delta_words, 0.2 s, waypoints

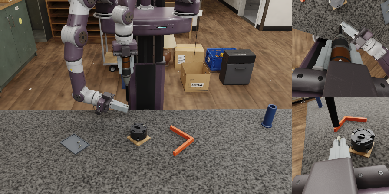R -95 639 933, 95 22 -24, -24 0 -97, 3. L -84 441 930, 1 100 1, -99 1 -15, 37. Base. Camera 748, 0 53 85, 100 0 0

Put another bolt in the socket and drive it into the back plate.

R right 0 close 2 L right 0 tipaway 0 close 10 B500500500
